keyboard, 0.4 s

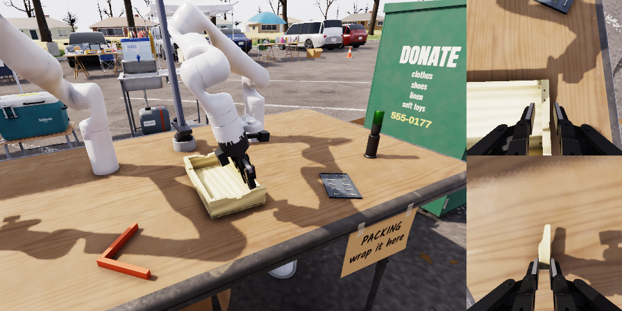R -782 407 530, 1 100 0, 98 -1 21, 16. L 27 362 609, 29 95 12, 36 1 -93, 29. Camera 460, -2 43 90, 100 4 0

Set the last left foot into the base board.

R> d62 r21 w12 q18 l4 x15 L> a2 r37 w11 e16 j12
